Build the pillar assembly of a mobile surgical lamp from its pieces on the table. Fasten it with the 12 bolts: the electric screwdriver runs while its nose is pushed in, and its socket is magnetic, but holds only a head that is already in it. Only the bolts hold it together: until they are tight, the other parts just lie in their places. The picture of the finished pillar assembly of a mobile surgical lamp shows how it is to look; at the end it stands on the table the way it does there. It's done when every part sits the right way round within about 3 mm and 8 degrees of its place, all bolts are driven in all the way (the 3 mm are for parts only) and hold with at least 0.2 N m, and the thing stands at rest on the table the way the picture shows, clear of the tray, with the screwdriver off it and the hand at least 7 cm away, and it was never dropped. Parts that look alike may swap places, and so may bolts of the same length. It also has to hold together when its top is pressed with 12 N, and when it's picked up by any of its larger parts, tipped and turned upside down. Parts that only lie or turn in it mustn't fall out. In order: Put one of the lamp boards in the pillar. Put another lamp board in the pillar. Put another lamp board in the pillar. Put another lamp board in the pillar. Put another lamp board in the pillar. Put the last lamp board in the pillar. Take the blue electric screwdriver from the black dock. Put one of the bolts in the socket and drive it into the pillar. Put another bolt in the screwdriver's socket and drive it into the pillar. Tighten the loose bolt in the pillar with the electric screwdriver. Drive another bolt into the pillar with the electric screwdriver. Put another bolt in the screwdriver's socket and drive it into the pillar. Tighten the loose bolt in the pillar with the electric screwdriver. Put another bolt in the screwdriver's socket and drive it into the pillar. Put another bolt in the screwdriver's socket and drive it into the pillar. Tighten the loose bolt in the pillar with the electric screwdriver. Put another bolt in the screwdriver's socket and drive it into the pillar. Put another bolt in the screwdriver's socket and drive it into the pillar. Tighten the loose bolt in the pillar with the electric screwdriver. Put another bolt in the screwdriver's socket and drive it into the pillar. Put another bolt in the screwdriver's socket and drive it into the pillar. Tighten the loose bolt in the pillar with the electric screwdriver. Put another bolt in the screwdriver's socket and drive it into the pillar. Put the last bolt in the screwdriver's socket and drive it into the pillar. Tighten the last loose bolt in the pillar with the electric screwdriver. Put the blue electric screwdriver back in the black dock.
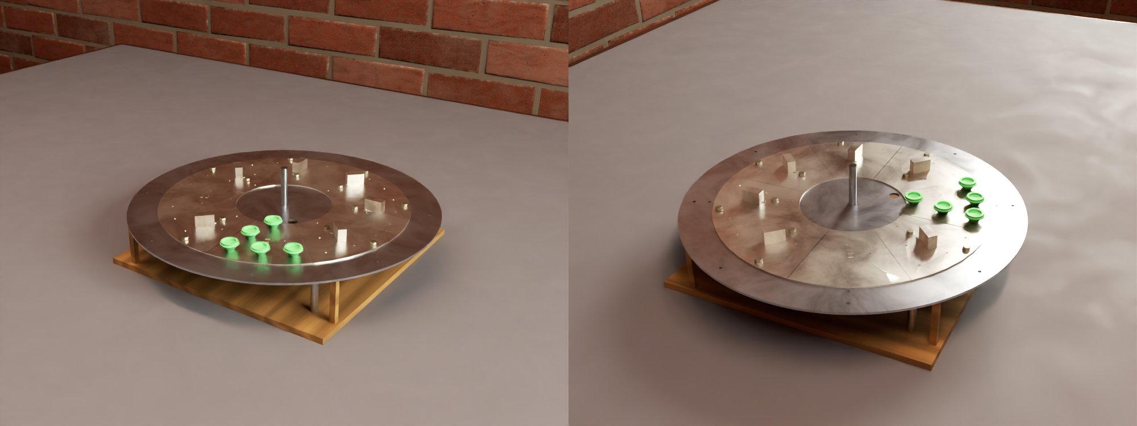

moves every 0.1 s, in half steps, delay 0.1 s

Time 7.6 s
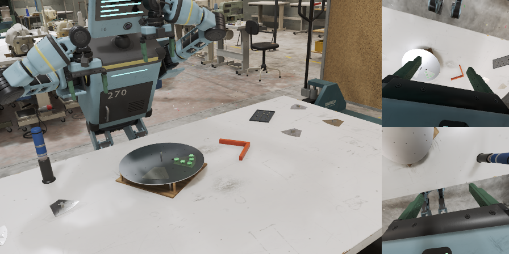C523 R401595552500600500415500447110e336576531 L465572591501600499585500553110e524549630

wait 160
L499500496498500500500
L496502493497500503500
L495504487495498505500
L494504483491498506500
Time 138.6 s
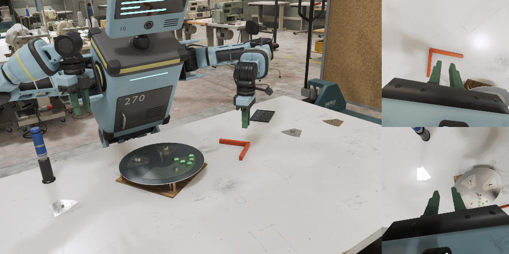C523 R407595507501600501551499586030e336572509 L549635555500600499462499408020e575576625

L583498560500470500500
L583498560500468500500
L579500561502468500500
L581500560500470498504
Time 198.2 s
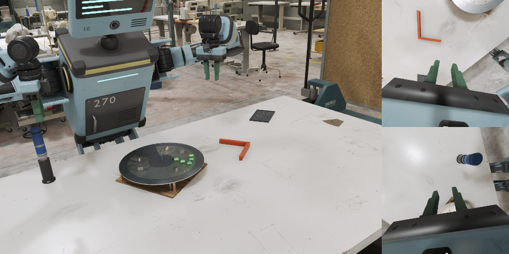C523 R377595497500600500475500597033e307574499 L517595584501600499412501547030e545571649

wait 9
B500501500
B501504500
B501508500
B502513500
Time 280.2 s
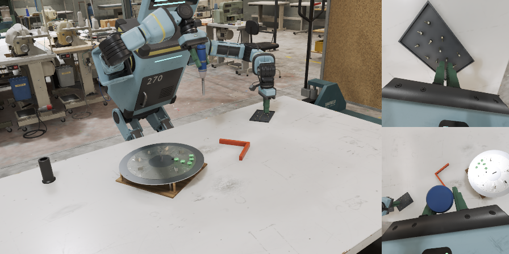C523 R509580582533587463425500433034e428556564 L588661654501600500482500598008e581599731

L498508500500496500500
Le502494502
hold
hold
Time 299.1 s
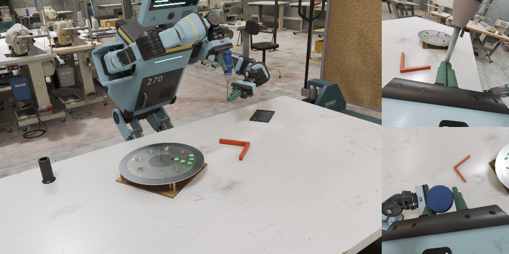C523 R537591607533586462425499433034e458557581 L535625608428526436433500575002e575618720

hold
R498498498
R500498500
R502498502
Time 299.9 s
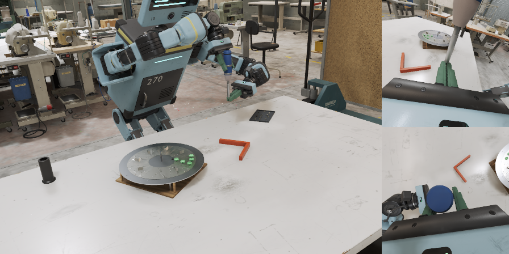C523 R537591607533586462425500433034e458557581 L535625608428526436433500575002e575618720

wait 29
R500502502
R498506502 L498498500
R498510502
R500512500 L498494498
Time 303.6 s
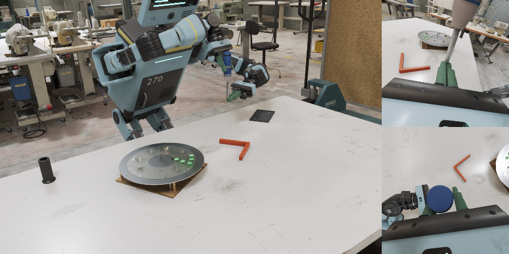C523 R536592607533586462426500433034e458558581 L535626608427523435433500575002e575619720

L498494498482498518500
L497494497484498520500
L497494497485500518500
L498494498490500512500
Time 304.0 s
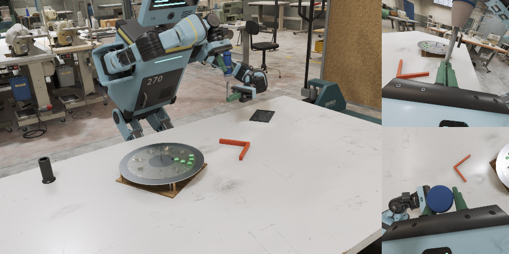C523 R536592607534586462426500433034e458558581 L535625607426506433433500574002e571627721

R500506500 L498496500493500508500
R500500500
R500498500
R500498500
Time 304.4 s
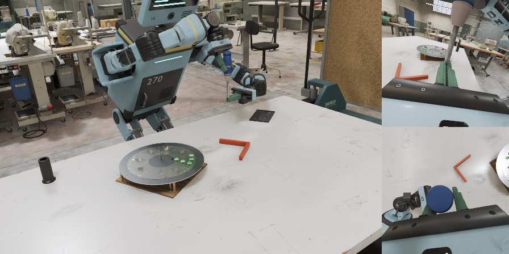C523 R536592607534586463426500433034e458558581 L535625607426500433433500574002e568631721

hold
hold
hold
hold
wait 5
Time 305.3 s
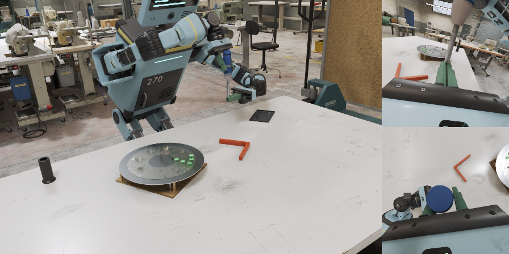C523 R536591607533587463426500433034e458558581 L534625607426500433433500574002e568631721

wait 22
R500500500
R500496500
R502492500
hold
R500496500
hold
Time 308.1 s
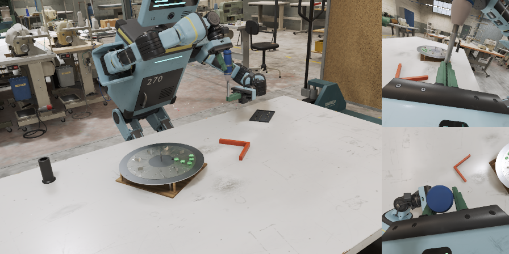C523 R537591607533587463426500433034e458557581 L535625607426499433433500574002e568631721

hold
R500496500
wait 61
R498498500
hold
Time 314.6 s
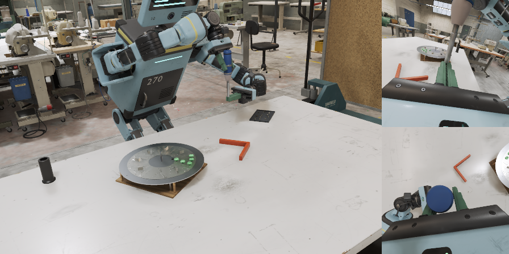C523 R537591607533587463426500433034e458557581 L535625607426499433433500574002e568631721

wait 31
R500498500
R500500500
hold
hold
hold
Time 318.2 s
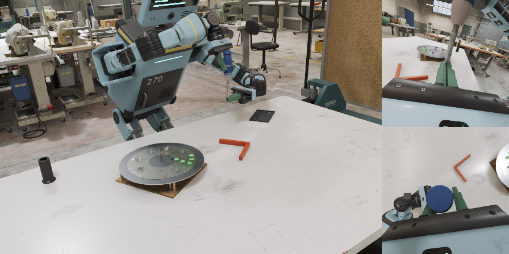C523 R536591607533587463425500433034e458558581 L534625607426500433433500574002e568631721

hold
hold
hold
hold
hold
hold
hold
hold
hold
hold
hold
hold
hold
hold
hold
hold
hold
hold
hold
hold
hold
hold
hold
hold
hold
hold
hold
hold
R500496500
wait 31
R498496500
R498490500
R500484500
R503480497
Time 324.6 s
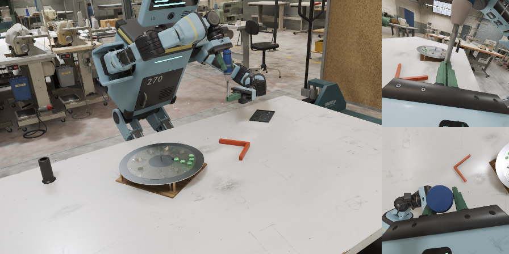C523 R536590607533587463426500433034e458557581 L534625607426500433433500574002e568631721

R507482494 L500500500502500498500
R507486494 L500498500507500492500
R505490497 L500500502512500487500
L503500503517500482500
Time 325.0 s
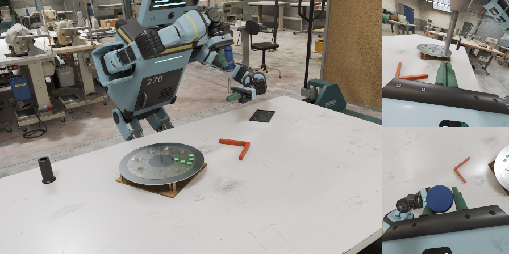C523 R538587605533587463425500433034e458556582 L534625607426505433433500574002e569629721

L502500502518500480500
L502498502516500480500
L500500502513500485500e518460496
hold
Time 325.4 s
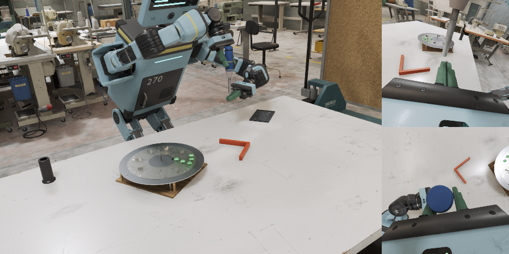C523 R538587605533587463426500433034e458555582 L535625608428523435433501574002e574620721

L502500500
hold
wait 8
R500498500
hold
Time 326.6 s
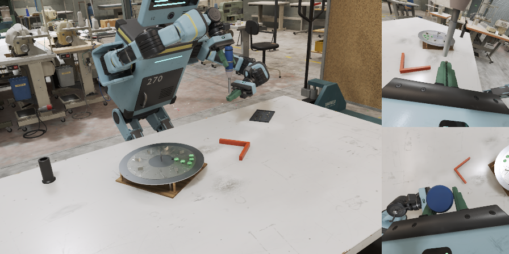C523 R538587605533587463425500433034e458555582 L535625608428525435433501574002e575618720

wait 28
R495502505
R492508508
R492512508
R493512506
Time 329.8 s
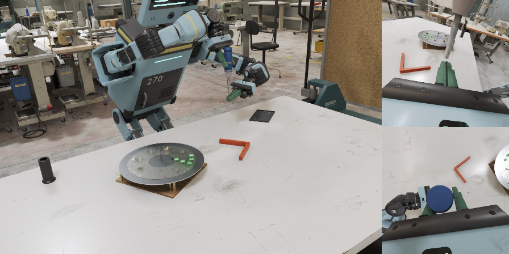C523 R537588606534587463425500433034e458556582 L535625608428525435433501574002e575618720

R497510505
R498506502
R500504502
hold
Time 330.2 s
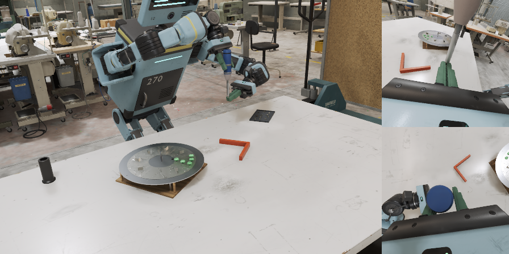C523 R536590607533587463425500433034e458557581 L535625608428525435433501574002e575618720

L500498500
hold
hold
hold
L500498500500500500500
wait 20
L500500500
hold
hold
R498498500
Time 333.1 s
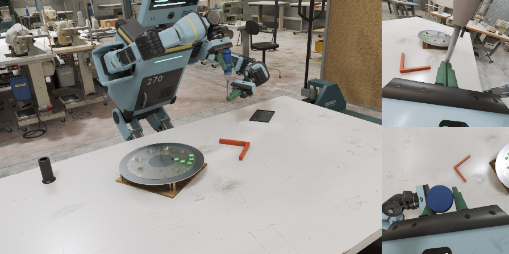C523 R536590607534586463425500433034e458557581 L535625608428526435433501574002e575617720

R498500498
R497500497
R500500498
R502498500
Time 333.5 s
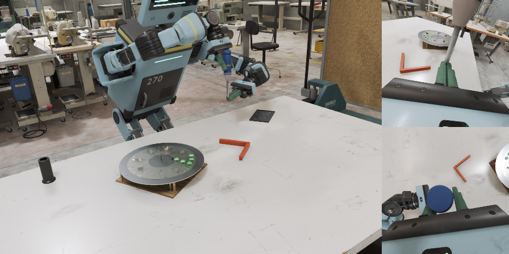C523 R536591607534587463426500433034e458557581 L535625608428526435433501574002e575617720

R500498502
R499498504
hold
R497498503
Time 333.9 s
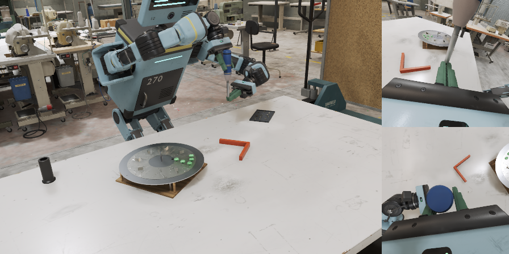C523 R536591607533586462425500433034e458557581 L535625608428526435433501574002e575617720

R496498501
hold
R500500498 L500500500
R502500498
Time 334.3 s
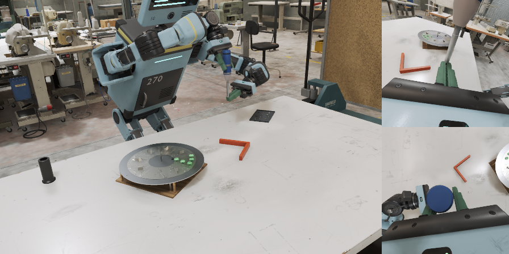C523 R536591607534586462426500433034e457557581 L535625608428526435433501574002e575617720

hold
R502498500
R500498502
R498498502
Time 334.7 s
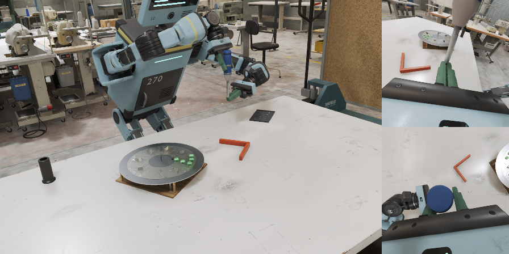C523 R536591607533587463426500433034e458557581 L535625608428526435433501574002e575617720

hold
hold
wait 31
R498502500
R498506500
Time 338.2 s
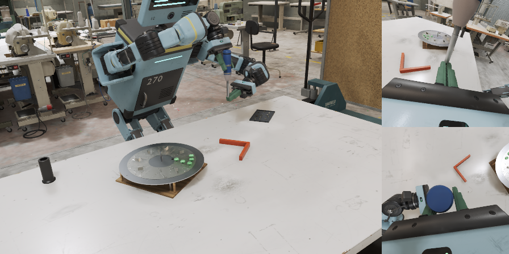C523 R536591607534587463426500433034e458557581 L535625608428526435433501574002e575617720

R500510500 L500498498
R500512500
R500512502 L498494498497500503500
R500510502 L498494498493500508500
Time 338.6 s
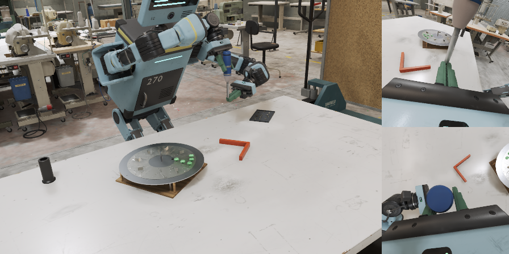C523 R536592607534586462426500433034e458558580 L535626608428526435433500574002e575617720

L498494498488500513500
L498494498483500518500
L498494498482500518500
L498494498482500518500
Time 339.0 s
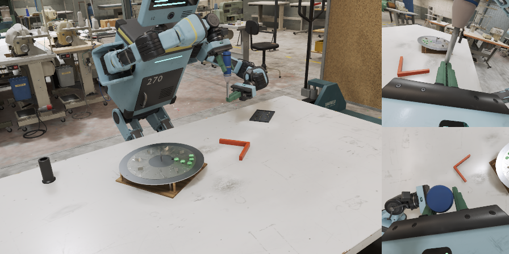C523 R536592607534586462426500433034e458558581 L534626607426514434433500575002e573623721

L498494500487500515500
L498494500490500512500
hold
hold
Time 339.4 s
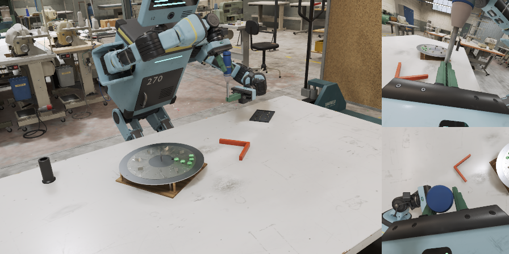C523 R536592607534586463426500433034e458558580 L534625607425501433433500575002e569629721

R500504500
R500500500
R500498500
R500496500
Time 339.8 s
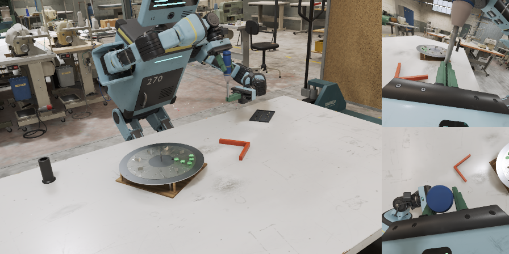C523 R536591607534586463426500433034e458558580 L534625607425501433433500575002e569630721

hold
R500500500
L500500500
hold
hold
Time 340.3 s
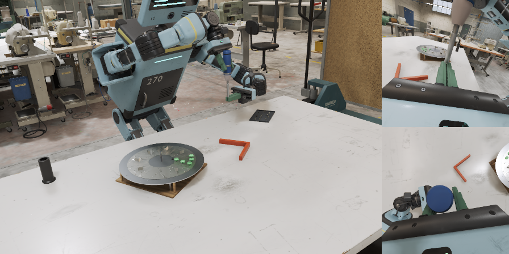C523 R536591607534587463425500433034e458557581 L534625607425500433433500575001e569630721

hold
hold
hold
hold
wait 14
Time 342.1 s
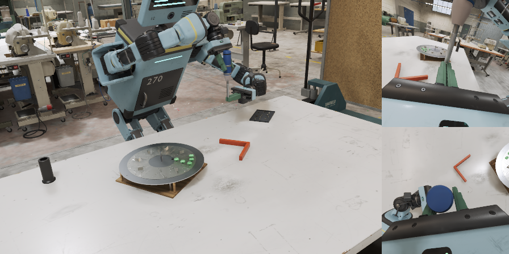C523 R536591607534587463425500433034e458557581 L534625607425500433433500575001e569630721

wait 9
R500496500
R498494500
R498494500
hold
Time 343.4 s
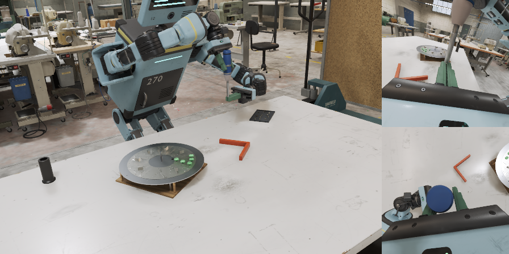C523 R536591607534587463426500433034e458557581 L534625607425500433433500575001e569630721

hold
hold
hold
hold
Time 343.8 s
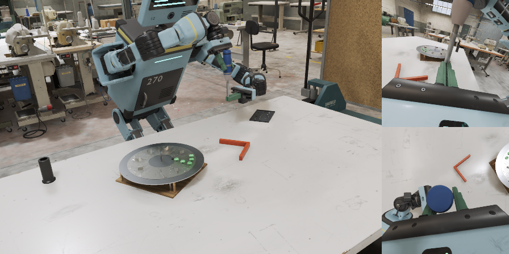C523 R536591607534587463426500433034e458557581 L534625607425500433433500575002e569630721

hold
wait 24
L500502500500500500514
L500502500500500500509
hold
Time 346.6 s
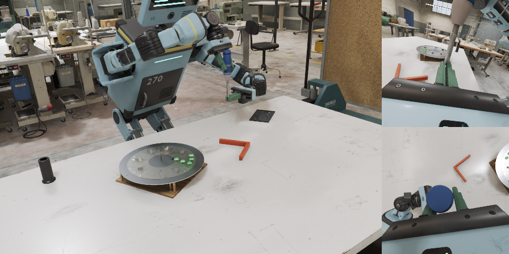C523 R536591607534587463425500433034e458557581 L534625607425500433433500575010e569630721

hold
hold
hold
hold
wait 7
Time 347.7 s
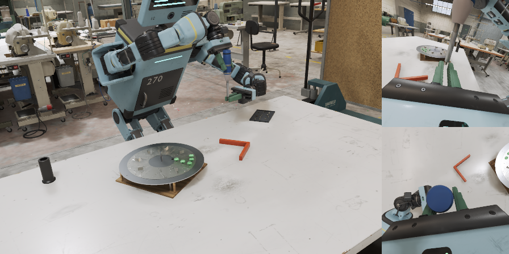C523 R536590607533587463426500433034e458557581 L534625607425500433433500575011e569630721

hold
hold
hold
hold
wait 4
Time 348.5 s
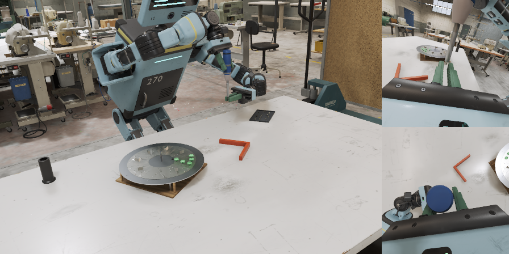C523 R536590607533587463425500433034e458557581 L534625607425500433433500575011e569630721

hold
hold
hold
hold
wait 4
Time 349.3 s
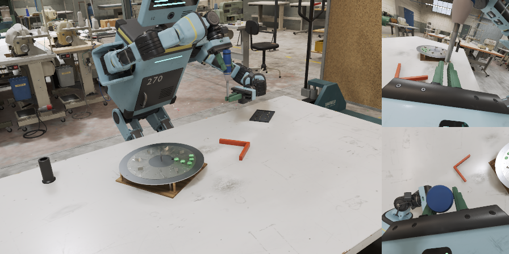C523 R536590607533587463425500433034e458557581 L534625607425500433433500575011e569630721

hold
hold
hold
hold
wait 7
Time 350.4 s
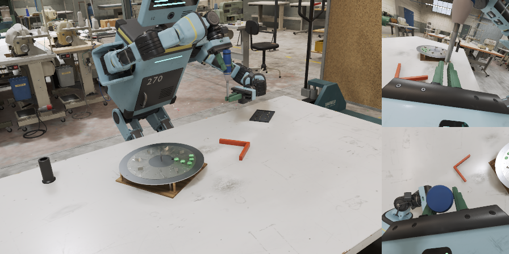C523 R536590607533587463425500433034e458557581 L534625607425500433433500575011e569630721

hold
hold
hold
hold
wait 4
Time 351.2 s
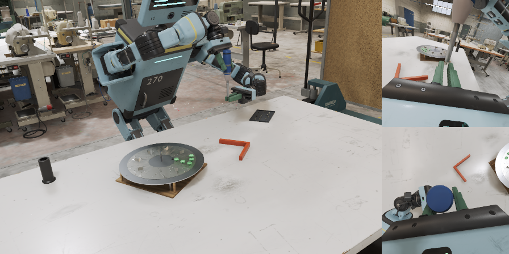C523 R536590607533587463425500433034e458557581 L534625607425500433433500575011e569630721

hold
hold
hold
hold
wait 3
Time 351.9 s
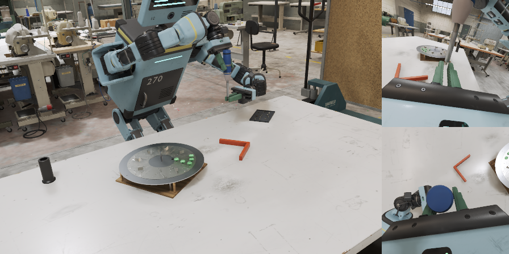C523 R536590607533587463425500433034e458557581 L534625607425500433433500575011e569630721

hold
hold
hold
hold
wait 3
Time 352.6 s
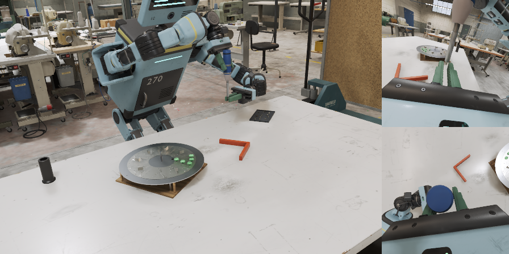C523 R536590607533587463425500433034e458557581 L534625607425500433433500575011e569630721

hold
hold
hold
hold
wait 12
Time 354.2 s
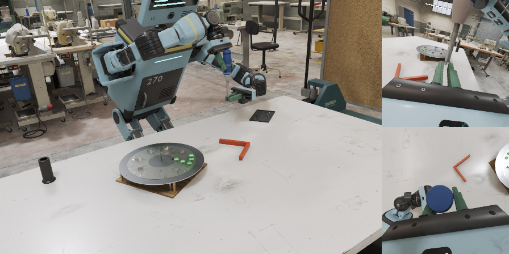C523 R536590607533587463425500433034e458557581 L534625607425500433433500575011e569630721

R500494502 L503502503
R500486502 L510504508
R497482497 L517514513508500492500
R492484490 L523530520522500477500
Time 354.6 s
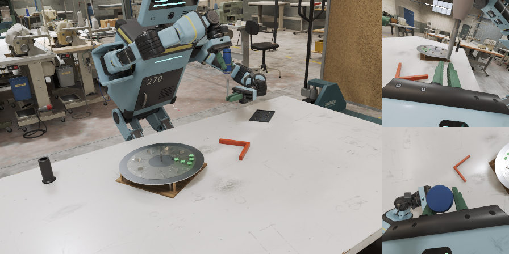C523 R536589607533587463426500433034e458556581 L536626608425501433433500575011e569630721

R478490474 L525542521533500462500
R461498453 L524550523544500449500
R447504436 L526550527553500443500
R439506425 L536548535557498442500
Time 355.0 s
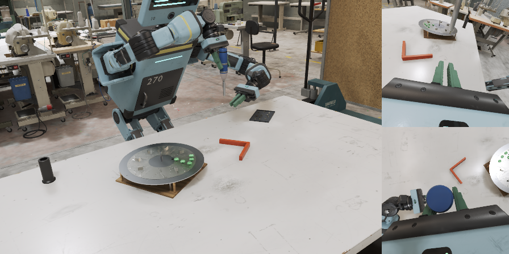C523 R530588599534587463426500433034e452556577 L541635613432541439433500575011e575618724

R436508424 L551542546556494447500
R436510424 L568534559557488453500e516428490
R436512424 L578526567555478461500
R436512424 L581516572545470474500
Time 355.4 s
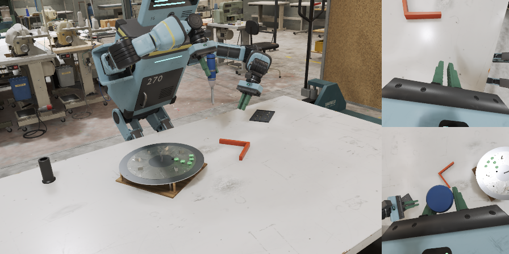C523 R516590583534586463426500433034e436560566 L553644624459583463428496569011e581600721

R437512426 L582512574539466483503
R437510430 L582512574536464486500
R437508428 L581512572531462485500
R437508428 L579510571529462481495e500478529
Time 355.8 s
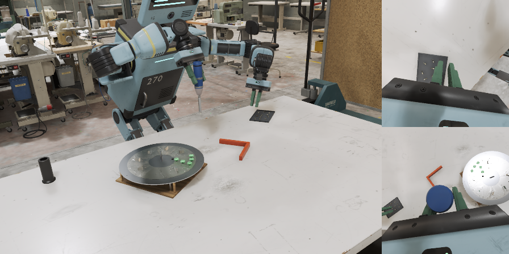C523 R502593566534587463426500433034e417566559 L572647640480596481411490545014e582594727

R439508427 L577510569529462481500
R441508425 L573512562524466480500
R438508423 L560522550517472484500
R437506426 L542532534512482489500
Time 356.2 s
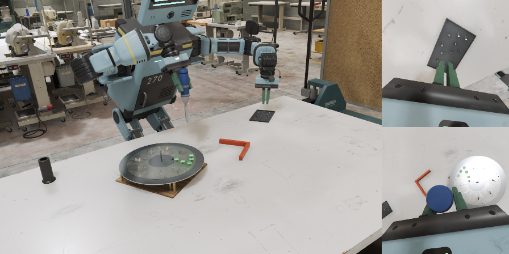C523 R489595550534587463426500433034e400571557 L588649654497600496402497518008e582590732

R435508426 L523542520507490494500
R435508426 L508542507
R435508426 L502536502
R432508425e444508516 L500526498500500498500
